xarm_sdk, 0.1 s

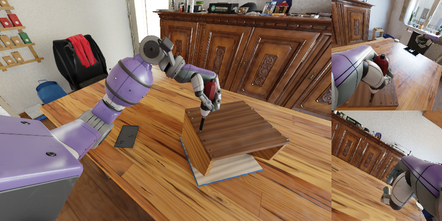R 539 -350 303, 51 13 -85, 86 0 51, 1, tips 18 35 107, 18 59 108, 6 43 74, -10 40 66. L 460 105 342, -34 -65 -68, -86 50 -5, 0, tips 15 -42 123, 24 -48 124, 6 -44 121, -10 -44 55. Base. Head 35 40. Camera 155 49 565, 62 44 -65, 58 -81 0
right.set_servo_cartesian([538.6, -350.0, 302.6, 148.8, -6.3, 93.7])
right.set_gripper_position(12)
right.move_thumb(17.6, 34.9, 106.6)
right.move_index(18.2, 59.2, 107.8)
right.move_middle(5.9, 43.2, 73.9)
right.move_ring(-10.0, 39.9, 65.9)
left.set_servo_cartesian([459.5, 104.9, 342.5, -175.6, -47.3, -123.4])
left.set_gripper_position(0)
left.move_thumb(15.2, -41.7, 122.6)
left.move_index(23.7, -47.8, 123.9)
left.move_middle(5.6, -43.7, 121.0)
left.move_ring(-10.3, -43.7, 55.3)
base.move(0.0, 0.0, 0.0)
head.move(35.4, 40.2)

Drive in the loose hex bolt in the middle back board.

right.set_servo_cartesian([538.7, -350.2, 302.9, 148.8, -6.3, 93.7])
right.set_gripper_position(14)
right.move_thumb(17.6, 34.6, 106.1)
right.move_index(18.8, 59.6, 107.8)
right.move_middle(6.2, 43.4, 73.7)
right.move_ring(-10.0, 39.8, 65.9)
left.set_servo_cartesian([459.5, 104.9, 340.2, -175.7, -47.2, -123.4])
left.move_thumb(12.1, -68.3, 109.8)
left.move_index(20.3, -38.2, 119.3)
left.move_middle(3.5, -27.2, 107.5)
left.move_ring(-10.3, -43.1, 55.9)
base.move(0.0, 0.2, 0.0)
head.move(35.3, 40.2)
